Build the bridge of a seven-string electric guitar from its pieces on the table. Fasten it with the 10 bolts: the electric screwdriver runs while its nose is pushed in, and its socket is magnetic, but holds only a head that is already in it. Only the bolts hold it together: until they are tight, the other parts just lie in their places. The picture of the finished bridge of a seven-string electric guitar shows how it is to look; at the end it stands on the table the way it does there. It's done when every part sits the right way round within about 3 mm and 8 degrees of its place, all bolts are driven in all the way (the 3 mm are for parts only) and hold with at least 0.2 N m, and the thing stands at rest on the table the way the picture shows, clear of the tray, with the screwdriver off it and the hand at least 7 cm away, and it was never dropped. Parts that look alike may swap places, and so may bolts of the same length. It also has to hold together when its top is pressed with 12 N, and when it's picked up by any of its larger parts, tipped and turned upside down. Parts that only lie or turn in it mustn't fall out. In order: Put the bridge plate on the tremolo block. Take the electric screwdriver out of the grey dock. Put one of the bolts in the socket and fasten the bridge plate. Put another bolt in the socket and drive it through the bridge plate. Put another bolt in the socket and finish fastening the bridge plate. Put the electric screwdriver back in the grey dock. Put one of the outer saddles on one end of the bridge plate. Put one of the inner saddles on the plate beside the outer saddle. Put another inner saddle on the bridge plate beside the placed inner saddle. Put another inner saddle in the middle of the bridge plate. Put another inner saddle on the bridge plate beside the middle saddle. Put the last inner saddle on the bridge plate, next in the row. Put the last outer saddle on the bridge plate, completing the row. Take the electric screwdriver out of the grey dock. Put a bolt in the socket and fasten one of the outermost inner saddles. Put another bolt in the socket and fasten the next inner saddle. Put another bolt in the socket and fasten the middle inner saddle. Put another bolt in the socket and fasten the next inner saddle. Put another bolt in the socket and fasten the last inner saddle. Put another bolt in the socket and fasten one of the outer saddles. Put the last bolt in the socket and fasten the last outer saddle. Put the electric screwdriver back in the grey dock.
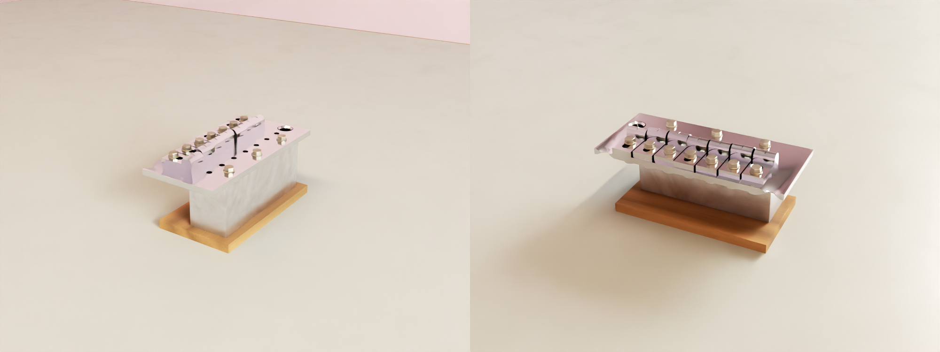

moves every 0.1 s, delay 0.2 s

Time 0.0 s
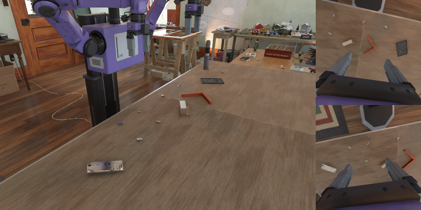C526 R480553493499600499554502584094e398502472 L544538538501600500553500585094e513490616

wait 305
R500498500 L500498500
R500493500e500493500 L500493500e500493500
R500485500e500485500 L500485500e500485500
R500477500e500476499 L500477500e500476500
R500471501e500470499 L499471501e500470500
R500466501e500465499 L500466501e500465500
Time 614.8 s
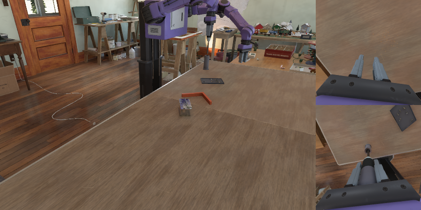C526 R595559674502600501440502420034e553495601 L656608652499600500412499452029e628517722

R495495472502521501500
R495496472501521501500
R495497472501521501500e486491478
R495497472501522501500
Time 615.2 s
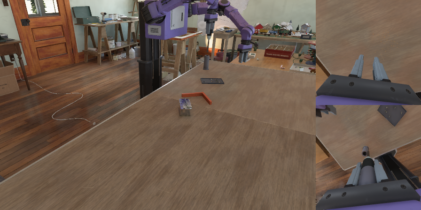C526 R593557664501600503421503438034e548490594 L656608652499600500412499452029e628517722

R495497472501522501500
R494497472501522501500
R494497472501521501500
R495498472501521501500e484494482
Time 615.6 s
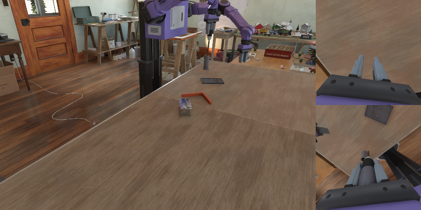C526 R591556654501600504407503463034e542487586 L656608652499600500412499452029e628517722

R495498473500521501500
R495499473500521501500
R495498472500521501500
R495497472501522501500
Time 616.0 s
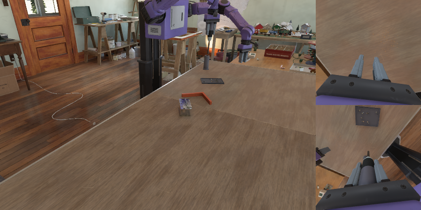C526 R590556644502600505401502489034e536484579 L656608652499600500412499452029e628517722

R494497472501522501500
R494497473501521501500e482495486
R494497473500521501500
R494497472500521502500
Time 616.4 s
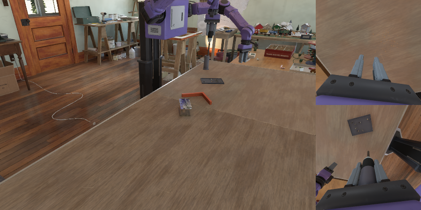C526 R588556635502600506401501513034e531482576 L656608652499600500412499452029e628517722

R494497472500521502500
R495497472500521501500 L496500498500498500500
R495497472500522501500e482497491 L488501491500493500500
R495498473500522501500 L478502483500488500500
